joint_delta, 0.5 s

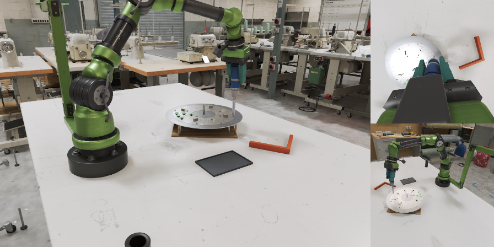R joints -24 34 -40 77 11 75 -59, 538 3 202, 26 9 -96, 31 -95 0, 37. Camera -172 -743 401, 51 79 -35, 84 -54 1

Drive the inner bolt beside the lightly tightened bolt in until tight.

R497493498495490512502464
